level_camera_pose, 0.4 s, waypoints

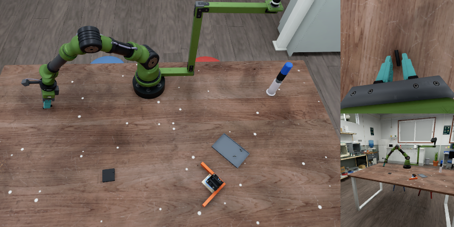R -584 980 631, -39 91 -15, -37 0 93, 26. Camera 1013, 2 86 51, 100 -2 0
R354745408461591485463500593026

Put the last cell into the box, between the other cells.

R353748407461591485463500593022
